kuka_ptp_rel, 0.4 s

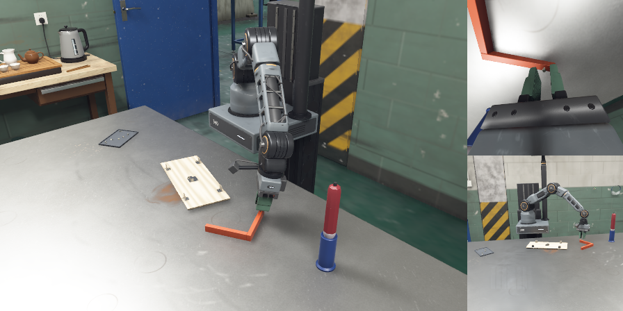R joints -61 55 78 -14 49 -76, 350 462 809, 15 -10 -98, -55 -83 0, 20. Torso joints 480. Base. Camera 964 1217 1477, -50 -73 -47, -82 57 -2

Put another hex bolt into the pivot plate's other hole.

PTP_REL {A1 1.87, A2 -0.12, A3 0.57, A4 10.68, A5 -2.16, A6 -9.87}
